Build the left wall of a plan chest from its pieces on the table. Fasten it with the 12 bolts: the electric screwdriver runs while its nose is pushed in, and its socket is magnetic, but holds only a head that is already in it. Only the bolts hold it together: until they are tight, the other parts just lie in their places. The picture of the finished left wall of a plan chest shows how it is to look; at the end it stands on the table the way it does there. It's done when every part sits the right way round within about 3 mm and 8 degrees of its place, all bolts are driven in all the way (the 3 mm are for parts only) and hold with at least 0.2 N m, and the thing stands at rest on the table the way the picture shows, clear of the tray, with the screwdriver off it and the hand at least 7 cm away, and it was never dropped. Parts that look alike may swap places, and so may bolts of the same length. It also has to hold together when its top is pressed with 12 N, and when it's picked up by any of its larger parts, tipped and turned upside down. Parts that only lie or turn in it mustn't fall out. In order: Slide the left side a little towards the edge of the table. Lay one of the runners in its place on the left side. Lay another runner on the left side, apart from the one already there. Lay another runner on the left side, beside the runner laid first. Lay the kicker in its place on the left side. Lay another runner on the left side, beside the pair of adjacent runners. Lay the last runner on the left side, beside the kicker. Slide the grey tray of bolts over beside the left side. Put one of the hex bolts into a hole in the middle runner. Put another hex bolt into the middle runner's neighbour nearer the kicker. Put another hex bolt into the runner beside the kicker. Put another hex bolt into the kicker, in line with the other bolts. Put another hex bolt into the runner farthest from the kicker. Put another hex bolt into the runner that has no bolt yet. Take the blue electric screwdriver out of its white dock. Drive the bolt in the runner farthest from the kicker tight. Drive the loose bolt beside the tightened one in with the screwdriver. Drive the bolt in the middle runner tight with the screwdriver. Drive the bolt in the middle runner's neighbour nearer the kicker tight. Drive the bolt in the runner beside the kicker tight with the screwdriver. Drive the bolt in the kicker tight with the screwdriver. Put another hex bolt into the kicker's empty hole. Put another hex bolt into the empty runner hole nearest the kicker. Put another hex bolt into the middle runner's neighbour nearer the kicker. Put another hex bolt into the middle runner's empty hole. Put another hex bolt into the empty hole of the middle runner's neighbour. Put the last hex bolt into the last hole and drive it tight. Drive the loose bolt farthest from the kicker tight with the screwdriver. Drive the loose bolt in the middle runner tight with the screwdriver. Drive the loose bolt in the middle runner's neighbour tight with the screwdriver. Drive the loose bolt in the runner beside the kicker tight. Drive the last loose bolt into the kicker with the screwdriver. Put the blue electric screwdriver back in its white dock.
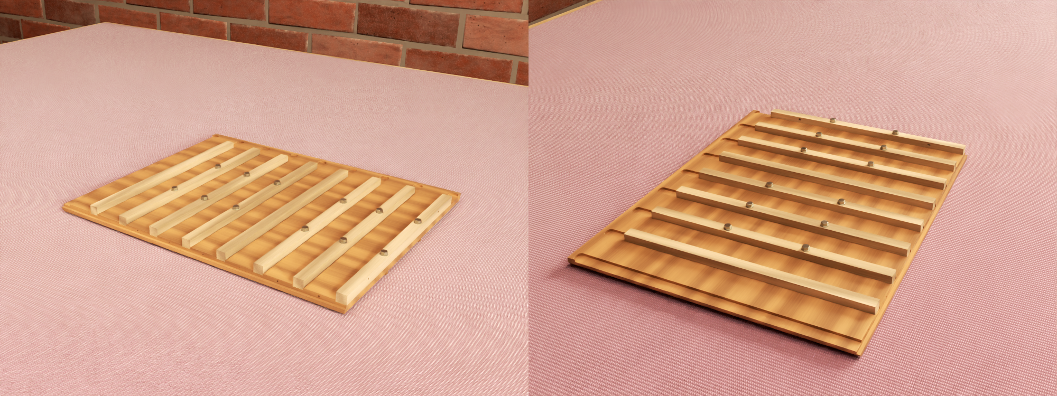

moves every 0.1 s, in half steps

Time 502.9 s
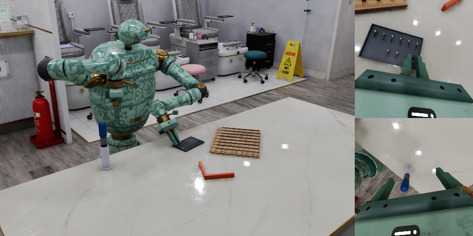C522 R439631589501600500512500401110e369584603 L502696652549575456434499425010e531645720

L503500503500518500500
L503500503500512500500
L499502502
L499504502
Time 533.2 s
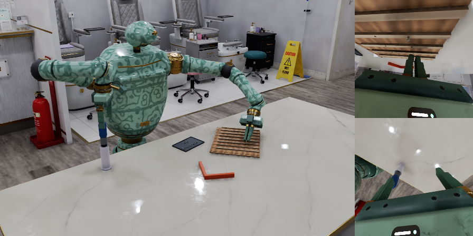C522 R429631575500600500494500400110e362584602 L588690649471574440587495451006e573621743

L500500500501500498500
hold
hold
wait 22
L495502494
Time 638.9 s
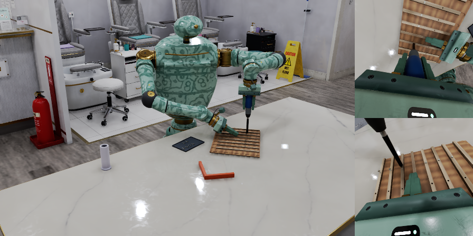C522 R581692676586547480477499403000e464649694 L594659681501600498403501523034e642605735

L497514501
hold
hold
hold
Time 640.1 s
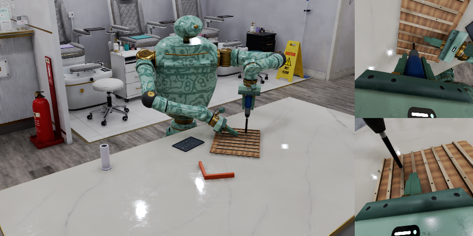C522 R581692676586547479477499403000e464649694 L593659681498600500403499523034e642605736

hold
hold
hold
hold
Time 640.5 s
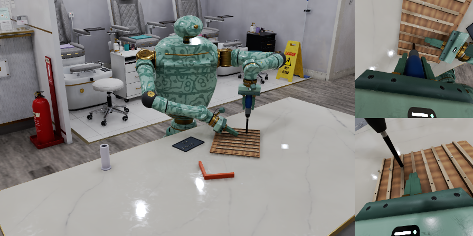C522 R581692676586547479477499403000e464649694 L593659681499600498403500523034e642605736

L501516503
hold
hold
L498514499
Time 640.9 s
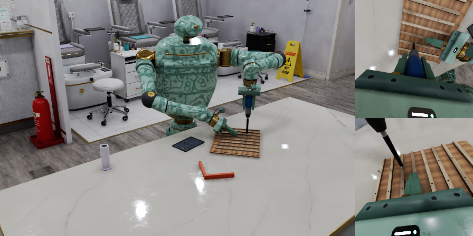C522 R581692676586547479477499403000e464649694 L593659681500600498403501523034e642605735

hold
hold
hold
hold
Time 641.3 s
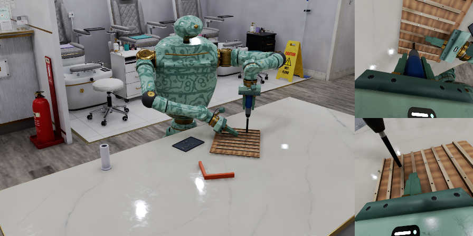C522 R581692676586547479477499403000e464649694 L594659681501600500403501523034e641605735

hold
hold
L501516503
hold
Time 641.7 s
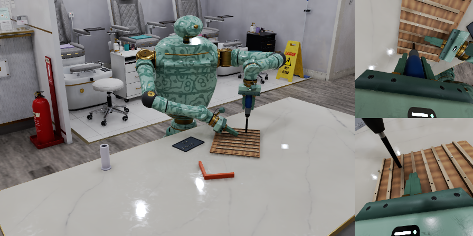C522 R581692676586547479477499403000e464649694 L593659682500600501403500523034e642605735

hold
L499514497
hold
hold
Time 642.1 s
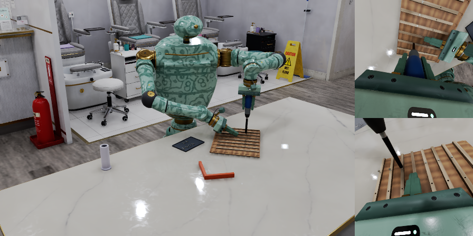C522 R581692676586547479477499403000e464649694 L593659681498600500403498523034e642605736

hold
hold
hold
hold
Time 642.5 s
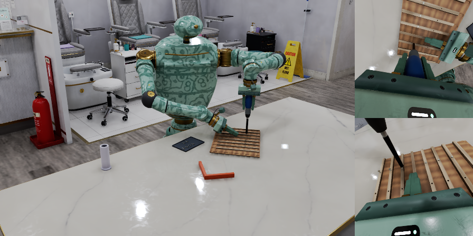C522 R581692676586547479477499403000e464649694 L593659681499600499403500523034e642605736

L501516503
hold
hold
L500514500
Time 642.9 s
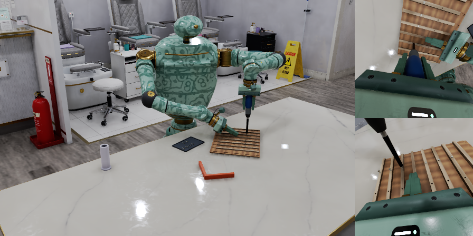C522 R581692676586547479477499403000e464649694 L593659681500600499403500523034e642605735

hold
hold
hold
L501516498
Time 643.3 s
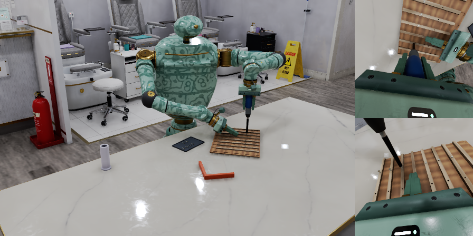C522 R581692676586547479477499403000e464649694 L594659681500600499403501523034e642605735

hold
hold
L504514501
hold
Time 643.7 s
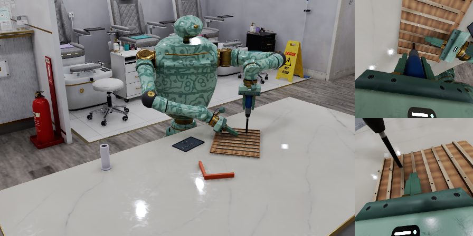C522 R581692676586547479477499403000e464649694 L594659681500600500403500523034e642605735

hold
hold
hold
L502516501
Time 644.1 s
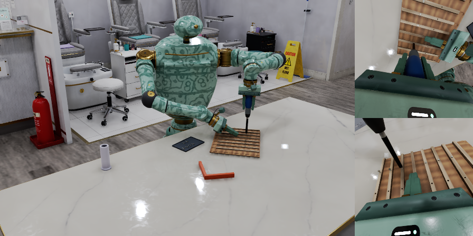C522 R581692676586547479477499403000e464649694 L594659681500600500403500523034e642605736

hold
L500514500
hold
hold
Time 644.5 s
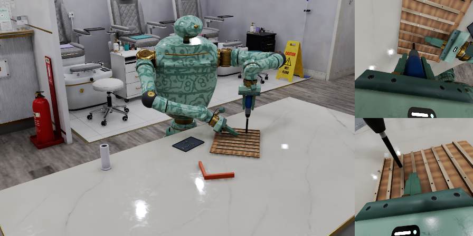C522 R581692676586547479477499403000e464649694 L594659681500600500403500523034e642605735

hold
hold
hold
hold
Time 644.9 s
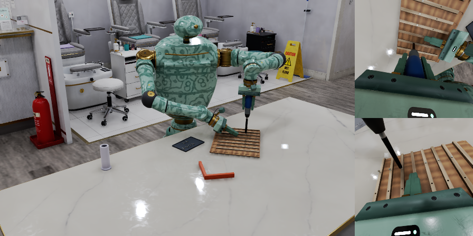C522 R581692676586547479477499403000e464649694 L593659682499600500403499523034e642605736

L503508499
L499492497
L498474499
L498462499
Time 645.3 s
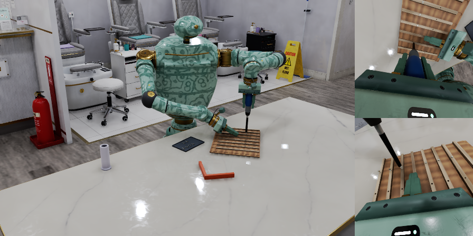C522 R581692676586547480477499403000e464649694 L593656681499600500403499523034e642604736

L499456497
L499466496
L499478496500502500500
hold
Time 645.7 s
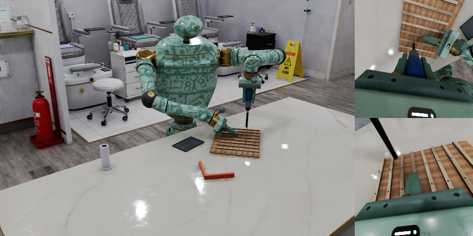C522 R581692675586547480477499403000e464649694 L593649681499600500403499524034e641600735

hold
hold
hold
hold
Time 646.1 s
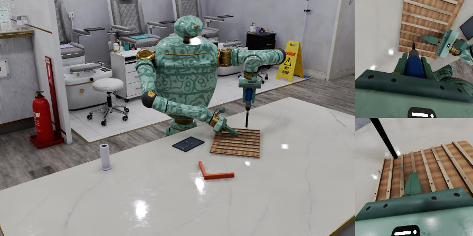C522 R581692675586547480477499403000e464649694 L593649681499600500403499524034e641600735

hold
hold
hold
hold
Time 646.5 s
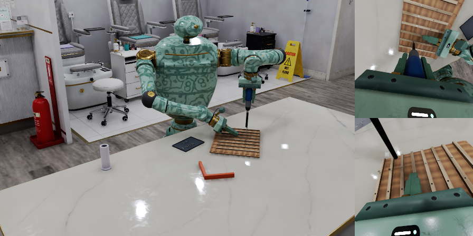C522 R581692675586547480477499403000e464649694 L593649681499600500403499524034e641600735

hold
hold
hold
hold
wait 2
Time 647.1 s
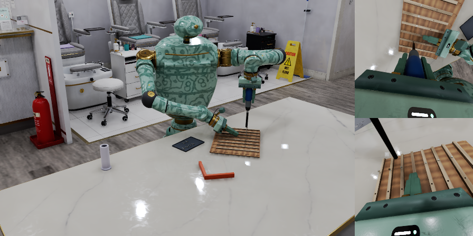C522 R581692675586547480477499403000e464649694 L593649681499600500403499524034e641600735

hold
hold
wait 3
L503502499
L504516501498498499500
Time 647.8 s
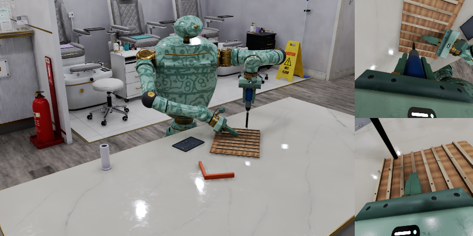C522 R581692675586547480477499403000e464649694 L593650681499600500403499523034e641600735

L505530504
L503532503497500501500
L501524503
L502512501
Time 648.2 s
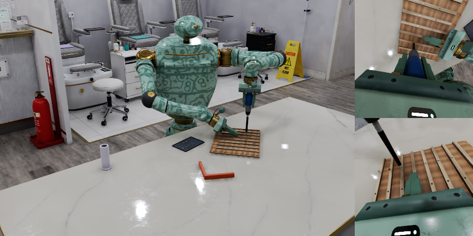C522 R581692675586547479477499403000e464649694 L594656682498600498403499523034e642604737

hold
hold
hold
hold
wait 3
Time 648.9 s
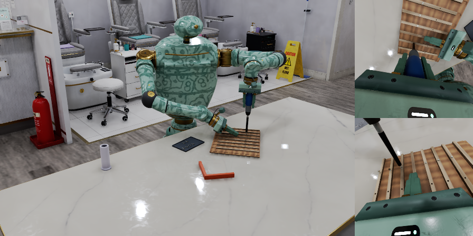C522 R581692675586547479477499403000e464649694 L594656682498600498403499523034e642604737

hold
hold
hold
L500500500
L500504500
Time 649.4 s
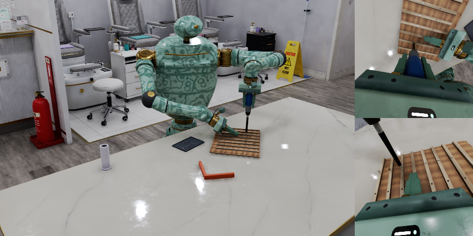C522 R581692675586547479477499403000e464649694 L594657682498600498403499523034e642604737

L500508500
L500510500
L500512500
L500512500
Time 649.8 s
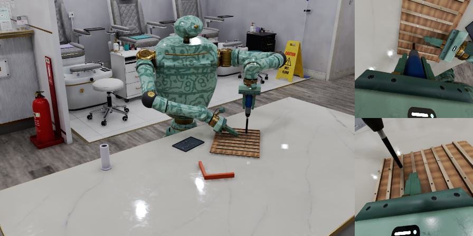C522 R581692675586547479477499403000e464649694 L593659682498600498403499523034e642605737

L502514501
L503514499
hold
L500510500
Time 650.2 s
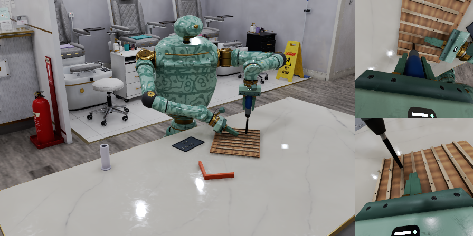C522 R581692676586547479477499403000e464649694 L594660682498600498403499523034e642606737

L500510500
L500512500
L502512501
L502512501
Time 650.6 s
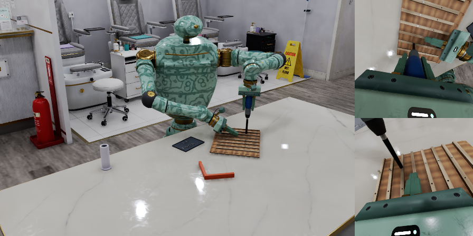C522 R581692676586547479477499403000e464649694 L593660682499600497403499523034e642606737

L503514499
hold
hold
hold
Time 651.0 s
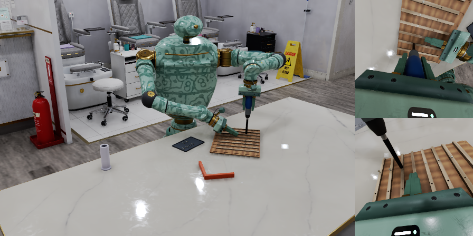C522 R581692676586547479477499403000e464649694 L593660682499600498403499523034e642606737

hold
hold
hold
Le501516498
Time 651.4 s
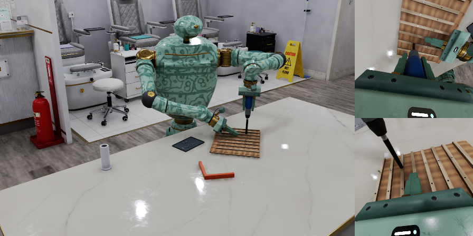C522 R581692676586547479477499403000e464649694 L593661682499600498403499523034e642606737

L500514500
hold
hold
L502512501502500501500
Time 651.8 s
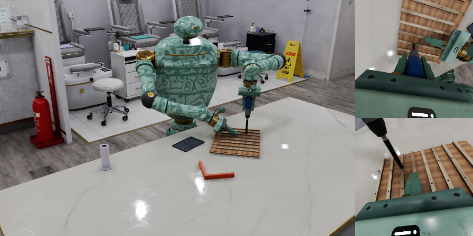C522 R581692676586547479477499403000e464649693 L593661682499600498403499523034e642607737

hold
L502514501
hold
hold
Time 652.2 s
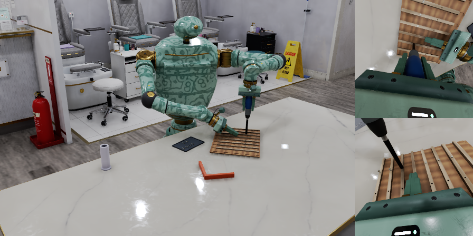C522 R581692676586547479477499403000e464649693 L593661682499600498403499523034e643608737

hold
hold
hold
L500506500
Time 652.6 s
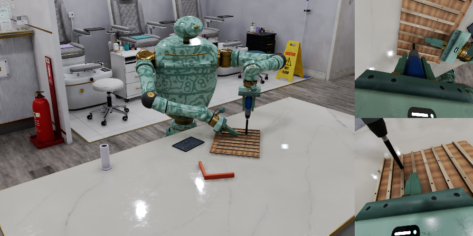C522 R581692676586547479477499403000e464649693 L593661682499600498403499523034e643608737

L500494500
L500480500
L501470498
L501458496
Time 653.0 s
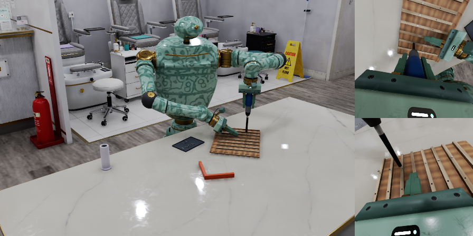C522 R581692675586547479477499403000e464649693 L593656682498600498403499523034e642606736

L500460494
L500468494
L501476496
L501486498
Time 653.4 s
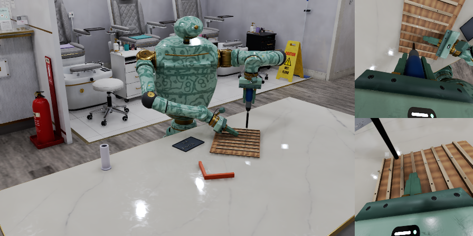C522 R581692675586547479477499403000e464649693 L593650681499600498403499523034e642602736

hold
hold
hold
hold
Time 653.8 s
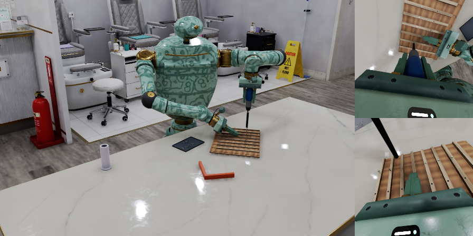C522 R581692675586547479477499403000e464649693 L593649681499600498403499523034e641602736

hold
hold
hold
hold
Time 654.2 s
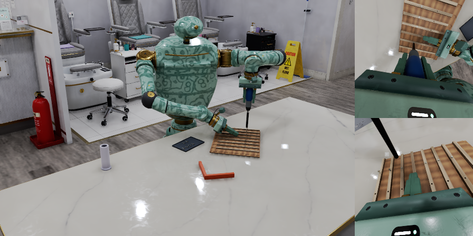C522 R581692675586547479477499403000e464649693 L593650681499600499403499523034e641602736

hold
hold
hold
hold
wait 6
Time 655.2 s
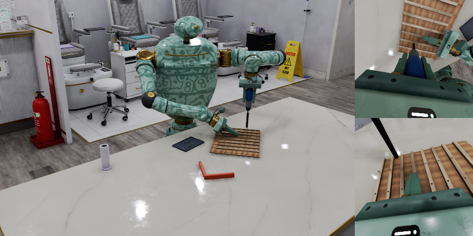C522 R581692675586547479477499403000e464649693 L593650681499600499403499523034e641602736

hold
hold
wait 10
L500504500
L499520504
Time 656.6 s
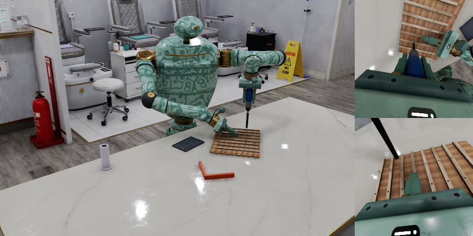C522 R581692675586547479477499403000e464649693 L593651681499600499403499523034e641602736

L498530506503500499500
L499528504
L500522500500500500500
hold
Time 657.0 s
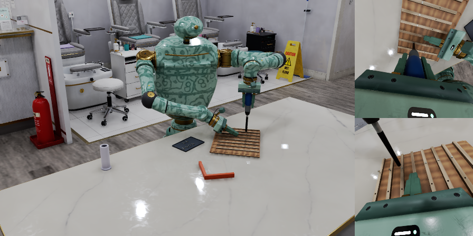C522 R581692675586547479477499403000e464649693 L593656682499600499403499523034e642605736

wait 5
L500500500
hold
hold
hold
hold
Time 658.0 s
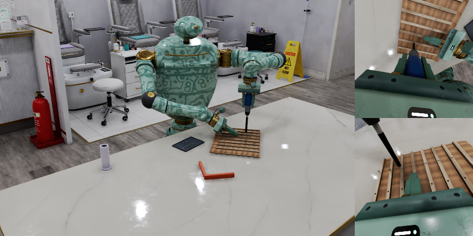C522 R581692675586547479477499403000e464649693 L593656682499600499403499523034e642605736

L503502499
L503506499
L503510499
L501510498
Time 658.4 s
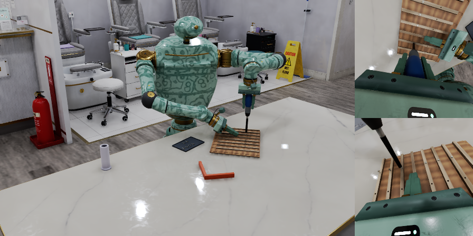C522 R581692675586547479477499403000e464649693 L593658682499600499403499523034e642606736

L501512498
L500512500
L500512500
L500516500
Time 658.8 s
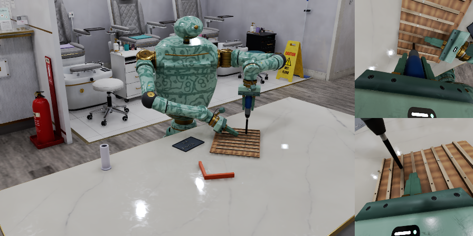C522 R581692676586547479477499403000e464649693 L593660682499600499403500523034e642607736

hold
hold
L502514501
L502510501
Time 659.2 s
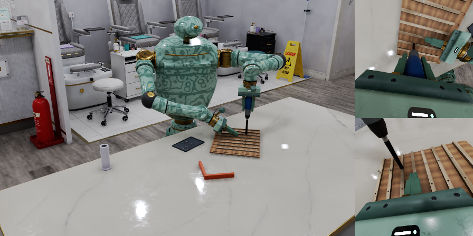C522 R581692676586547479477499403000e464649693 L593661681499600498403500523034e642607736

L500508500
L500512500
hold
hold
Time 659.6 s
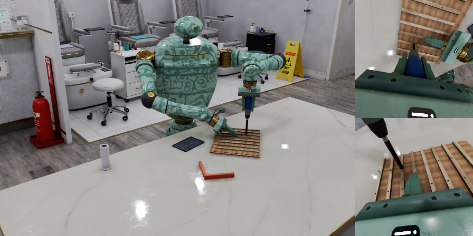C522 R581692676586547479477499403000e464649693 L593661681499600498403500522034e642607736

hold
hold
hold
hold
L500514500
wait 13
L502504501
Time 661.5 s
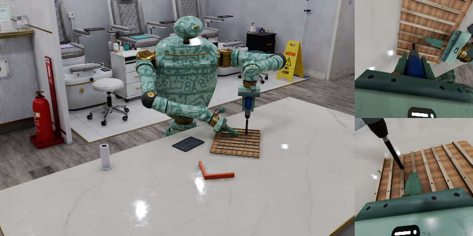C522 R581692676586547479477499403000e464649693 L593661681500600499403500523034e642607736

L500490500
L501474504
L500466513
L504468526499500502500
